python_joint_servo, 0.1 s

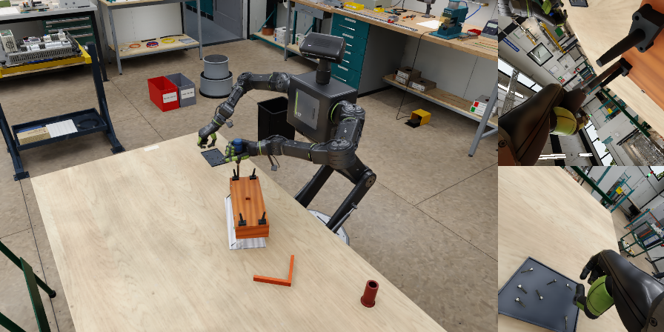R joints 20 74 -39 122 32 -58 62, 439 -351 44, 7 -2 -100, 99 -14 7, 1, tips 17 35 106, 18 59 107, 7 43 74, -10 40 66, -21 39 60. L joints 94 42 -111 122 -8 -43 9, 546 43 233, 99 1 -13, 1 99 16, 0, tips 16 -43 124, 17 -53 123, 6 -42 79, -10 -38 76, -23 -36 73. Torso joints 366. Base. Camera 1193 1204 1103, -45 -69 -56, -84 54 2
right.servo_j([0.342, 1.300, -0.681, 2.121, 0.551, -1.014, 1.075])
right.gripper.move(0.001)
right.move_thumb(0.017, 0.035, 0.106)
right.move_index(0.018, 0.059, 0.107)
right.move_middle(0.007, 0.043, 0.074)
right.move_ring(-0.010, 0.040, 0.066)
right.move_little(-0.021, 0.039, 0.060)
left.servo_j([1.648, 0.725, -1.930, 2.126, -0.141, -0.747, 0.162])
left.gripper.move(0.000)
left.move_thumb(0.016, -0.043, 0.124)
left.move_index(0.017, -0.053, 0.123)
left.move_middle(0.006, -0.042, 0.079)
left.move_ring(-0.010, -0.038, 0.076)
left.move_little(-0.023, -0.036, 0.073)
torso.move(0.366)
base.move(0.000, 0.000, 0.000)

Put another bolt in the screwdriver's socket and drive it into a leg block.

right.servo_j([0.341, 1.297, -0.682, 2.119, 0.548, -1.012, 1.074])
right.move_index(0.018, 0.058, 0.107)
right.move_middle(0.006, 0.043, 0.074)
right.move_ring(-0.010, 0.040, 0.065)
right.move_little(-0.021, 0.039, 0.059)
left.servo_j([1.638, 0.725, -1.930, 2.126, -0.154, -0.752, 0.164])
left.move_thumb(0.017, -0.056, 0.119)
left.move_index(0.019, -0.041, 0.118)
left.move_middle(0.006, -0.043, 0.074)
left.move_ring(-0.010, -0.041, 0.066)
left.move_little(-0.021, -0.039, 0.060)
